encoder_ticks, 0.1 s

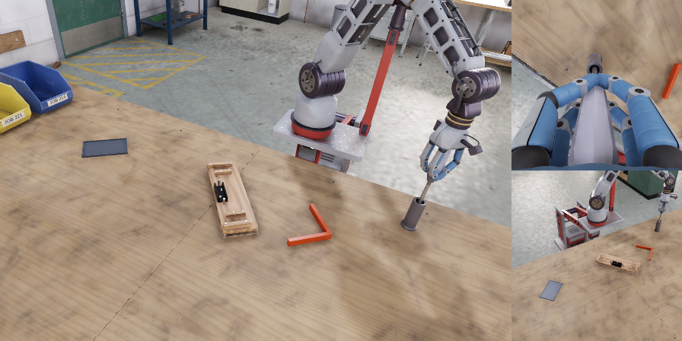R joints -54 21 105 -1 55 100, 608 418 207, 0 -1 -100, 71 -71 1, 0, tips 20 -4 142, 18 5 146, -18 2 145, -18 -7 147. Torso joints 342. Base. Camera 1562 266 764, -75 -28 -59, -42 91 9
1429,2285,3238,2040,2672,3184,0,20,-4,142,18,5,146,-18,2,145,-18,-7,147,342,0,0,2048

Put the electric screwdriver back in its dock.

1428,2306,3260,2040,2630,3186,0,18,13,131,18,-31,119,-18,-34,118,-18,32,118,342,0,0,2048
